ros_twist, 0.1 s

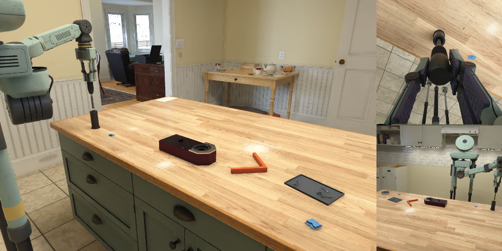R 631 420 1035, 1 -1 -100, 50 -87 1, 30. Base. Camera 3 -878 1222, 69 65 -32, 68 -73 -1

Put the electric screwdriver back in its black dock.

twist: {linear: {x: 0.001, y: -0.010, z: -0.030}, angular: {x: 0.00, y: 0.00, z: 0.00}}
gripper: {position: 0.000}
cmd_vel: {linear: {x: 0.000, y: 0.000}, angular: {z: 0.00}}
